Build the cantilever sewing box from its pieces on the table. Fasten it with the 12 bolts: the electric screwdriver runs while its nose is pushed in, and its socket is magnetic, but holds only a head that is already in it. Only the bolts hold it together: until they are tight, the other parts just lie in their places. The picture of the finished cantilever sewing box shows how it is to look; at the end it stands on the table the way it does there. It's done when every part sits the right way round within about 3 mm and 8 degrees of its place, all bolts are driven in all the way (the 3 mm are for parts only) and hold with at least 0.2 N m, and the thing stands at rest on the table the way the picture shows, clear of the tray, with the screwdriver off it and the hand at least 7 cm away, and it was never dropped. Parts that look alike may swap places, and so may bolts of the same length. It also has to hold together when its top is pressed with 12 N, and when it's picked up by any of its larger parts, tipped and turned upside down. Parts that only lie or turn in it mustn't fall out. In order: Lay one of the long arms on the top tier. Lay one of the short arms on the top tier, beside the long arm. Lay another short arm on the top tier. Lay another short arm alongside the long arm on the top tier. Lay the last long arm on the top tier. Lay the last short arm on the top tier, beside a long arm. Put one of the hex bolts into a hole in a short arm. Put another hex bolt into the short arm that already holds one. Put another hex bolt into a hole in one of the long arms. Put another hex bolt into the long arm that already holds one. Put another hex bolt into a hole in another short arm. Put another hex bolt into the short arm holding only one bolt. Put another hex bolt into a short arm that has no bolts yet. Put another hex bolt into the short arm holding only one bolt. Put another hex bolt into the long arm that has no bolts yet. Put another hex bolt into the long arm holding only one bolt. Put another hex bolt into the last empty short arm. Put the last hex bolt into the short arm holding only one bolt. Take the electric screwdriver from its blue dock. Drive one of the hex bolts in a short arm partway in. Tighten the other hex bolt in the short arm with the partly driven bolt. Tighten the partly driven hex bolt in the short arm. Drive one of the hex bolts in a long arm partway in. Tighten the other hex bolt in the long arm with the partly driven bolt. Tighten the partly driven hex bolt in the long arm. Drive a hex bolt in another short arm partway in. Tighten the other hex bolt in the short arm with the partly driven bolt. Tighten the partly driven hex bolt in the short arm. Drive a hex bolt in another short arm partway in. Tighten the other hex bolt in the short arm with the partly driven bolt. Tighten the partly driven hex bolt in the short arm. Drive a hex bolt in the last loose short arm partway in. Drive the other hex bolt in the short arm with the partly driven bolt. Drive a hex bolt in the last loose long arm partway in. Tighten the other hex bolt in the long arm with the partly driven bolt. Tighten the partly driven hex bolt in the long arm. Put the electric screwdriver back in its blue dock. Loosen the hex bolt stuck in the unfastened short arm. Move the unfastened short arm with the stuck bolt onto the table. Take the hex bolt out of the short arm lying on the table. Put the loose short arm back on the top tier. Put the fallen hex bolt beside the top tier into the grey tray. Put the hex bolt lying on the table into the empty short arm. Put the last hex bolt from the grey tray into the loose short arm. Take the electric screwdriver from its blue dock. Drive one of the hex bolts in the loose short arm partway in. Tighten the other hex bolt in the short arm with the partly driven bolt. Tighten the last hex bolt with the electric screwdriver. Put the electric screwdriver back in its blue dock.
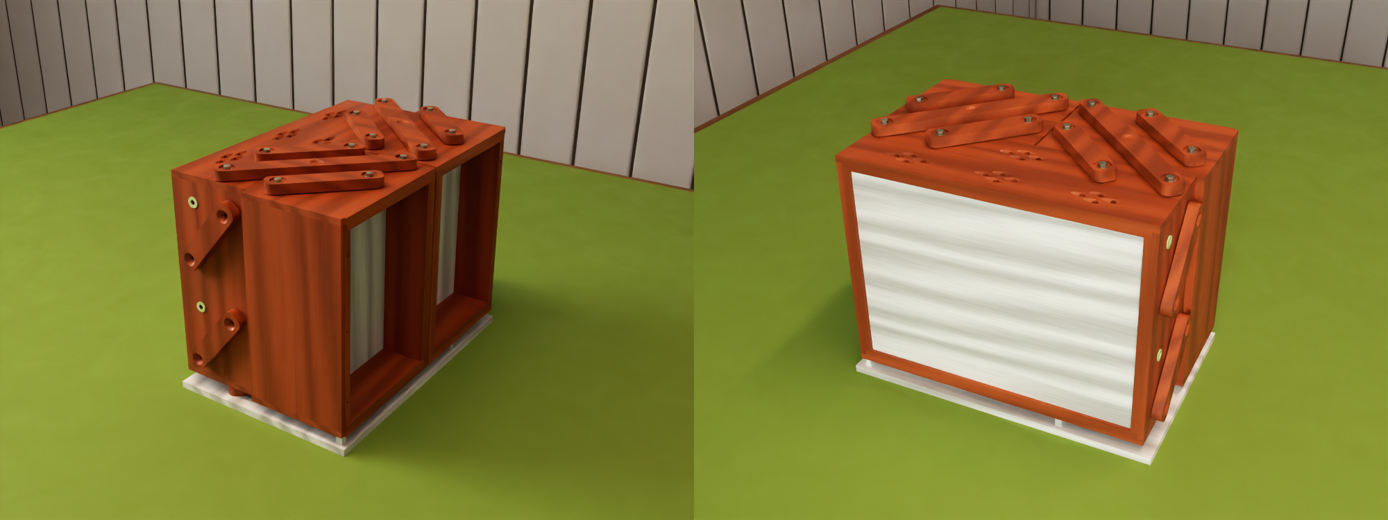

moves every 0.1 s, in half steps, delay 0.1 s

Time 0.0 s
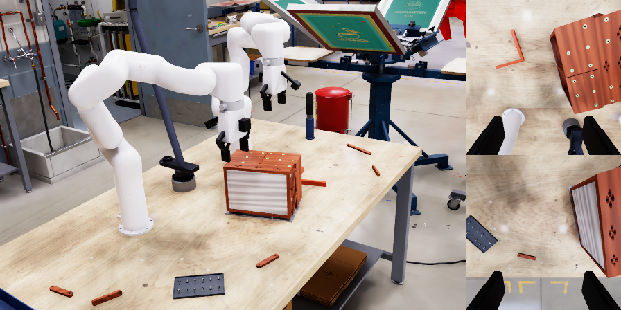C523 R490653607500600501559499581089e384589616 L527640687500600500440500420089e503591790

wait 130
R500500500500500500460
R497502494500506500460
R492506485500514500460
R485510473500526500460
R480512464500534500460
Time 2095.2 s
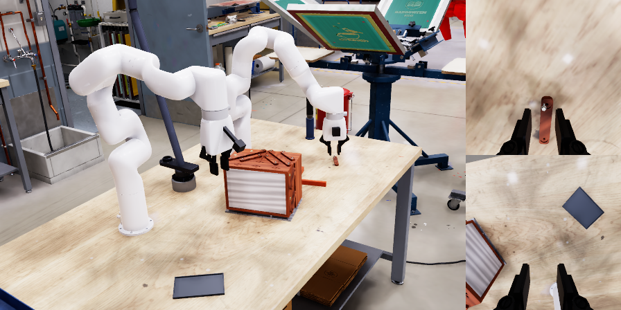C523 R478651580499600499428499431034e386587633 L597718755500600500600500497030e516591756

hold
hold
hold
hold
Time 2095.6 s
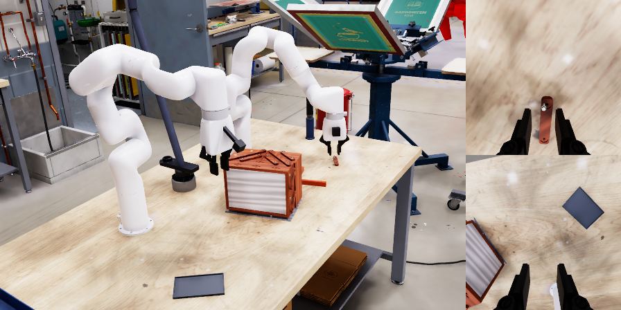C523 R478651580499600499428499431034e386587633 L597718755500600500600500497030e516591756

hold
hold
hold
hold
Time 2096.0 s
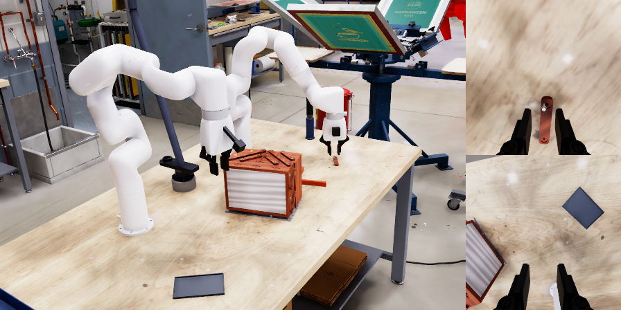C523 R478651580499600499428499431034e386587633 L597718755500600500600500497030e516591756

hold
hold
hold
hold
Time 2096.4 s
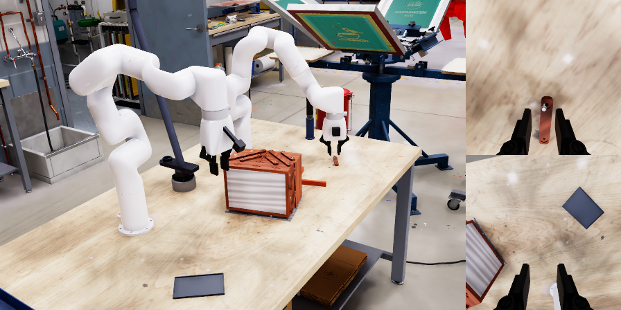C523 R478651580499600499428499431034e386587633 L597718755500600500600500497030e516591756

hold
hold
hold
hold
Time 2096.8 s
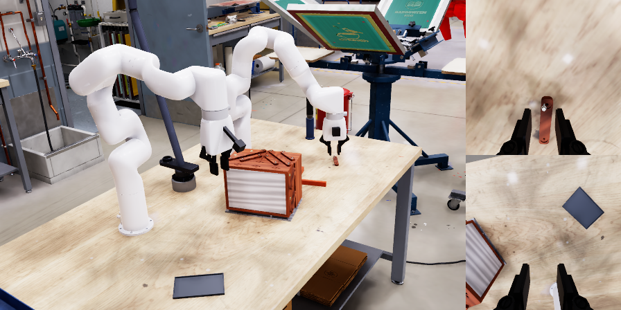C523 R478651580499600499428499431034e386587633 L597718755500600500600500497030e516591756

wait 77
L500500498500502500496
L500502498500504500500
L500504496500506500491
hold
L500502496500504500497
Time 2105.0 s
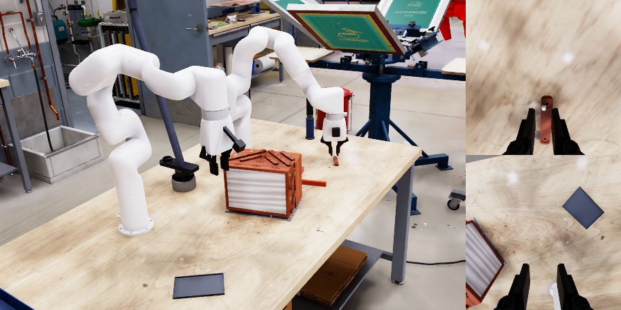C523 R478651580499600499428499431034e386587633 L597718755500600500600500494021e516591756

L500502498500506500500
L500504498
L500508500500502500500
L500510498
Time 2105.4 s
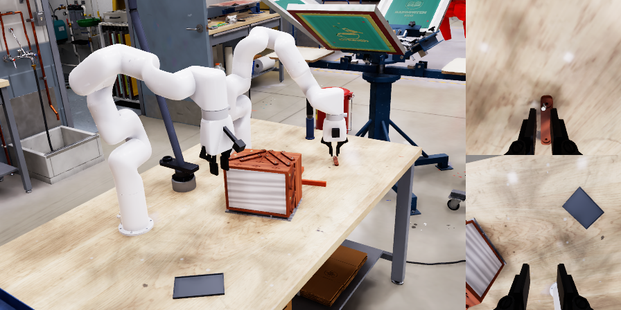C523 R478651580499600499428499431034e386587633 L597719754500600500600500492017e516591756

L500508500
L502506500
L500506500
L500506498
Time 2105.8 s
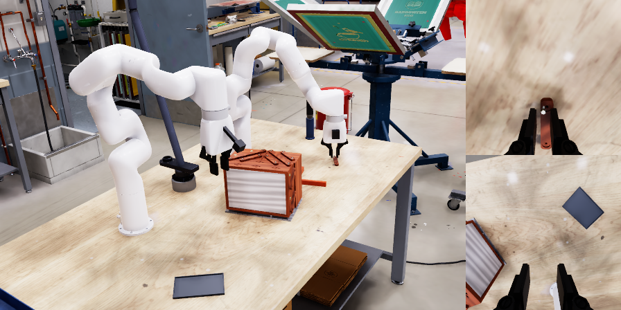C523 R478651580499600499428499431034e386587633 L597720754500600500600500491017e518591755

L500504500
L500506500
L500506500
hold
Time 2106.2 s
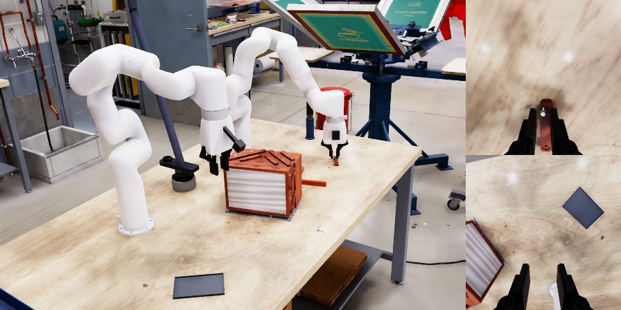C523 R478651580499600499428499431034e386587633 L597722754500600500600500491017e519592754

L500502500
hold
hold
hold
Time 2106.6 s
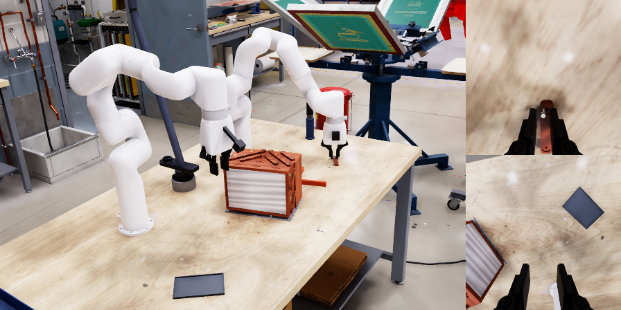C523 R478651580499600499428499431034e386587633 L597722754500600500600500491017e519592754

hold
hold
Le502498518
hold
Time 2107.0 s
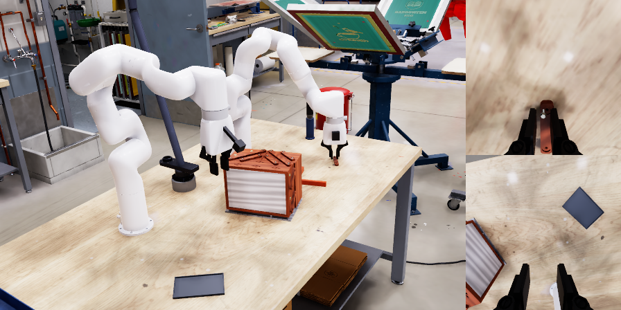C523 R478651580499600499428499431034e386587633 L597722754500600500600500491017e519592754

hold
hold
hold
hold
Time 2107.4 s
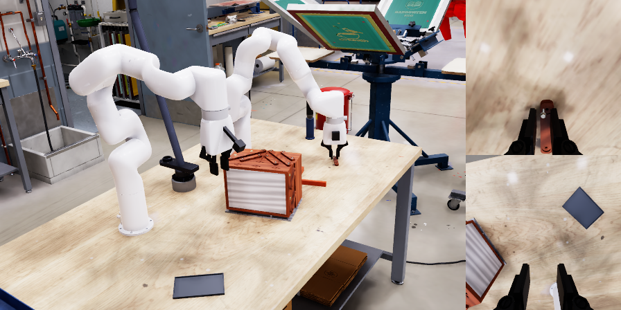C523 R478651580499600499428499431034e386587633 L597722754500600500600500491017e519592756

hold
hold
hold
hold
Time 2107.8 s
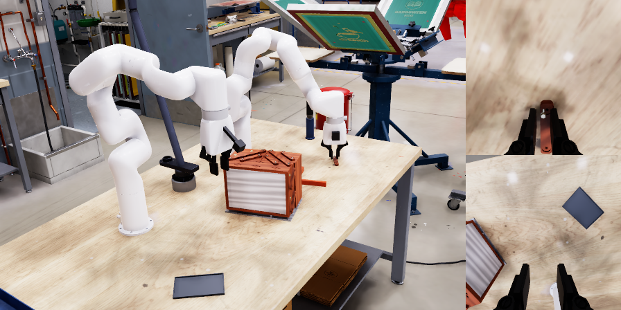C523 R478651580499600499428499431034e386587633 L597722754500600500600500491017e519592756

hold
hold
hold
hold
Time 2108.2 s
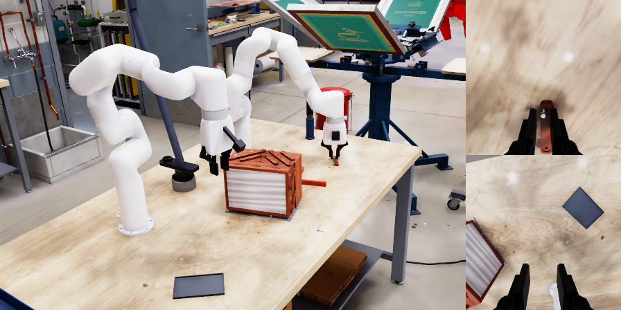C523 R478651580499600499428499431034e386587633 L597722754500600500600500491017e519592756

hold
hold
hold
hold
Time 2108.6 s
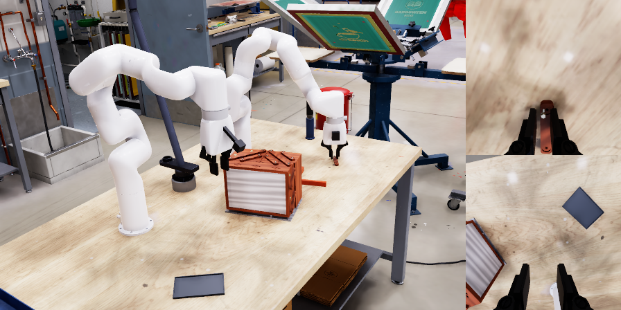C523 R478651580499600499428499431034e386587633 L597722754500600500600500491017e519592756

hold
hold
hold
hold
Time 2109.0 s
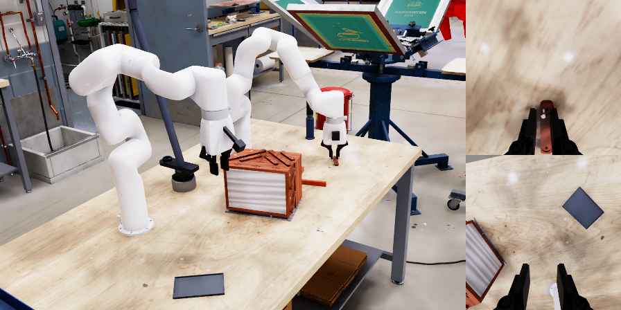C523 R478651580499600499428499431034e386587633 L597722754500600500600500491017e519592756

hold
hold
hold
hold
